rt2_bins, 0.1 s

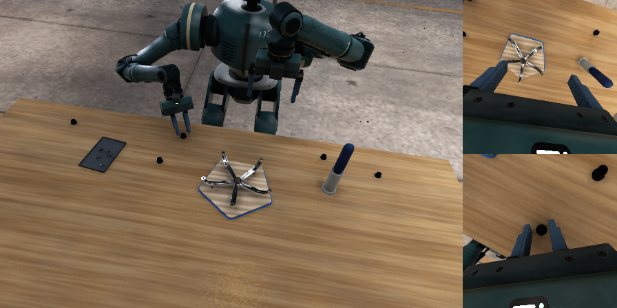R 378 -184 33, 40 30 -87, 61 -79 0, 30. L 474 107 312, -1 0 -100, 1 100 0, 110. Base. Camera 1185 67 808, -68 -5 -73, -15 99 6

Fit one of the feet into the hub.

0 127 128 125 128 128 128 185 128 128 128 128 128 128 0 128 128 128
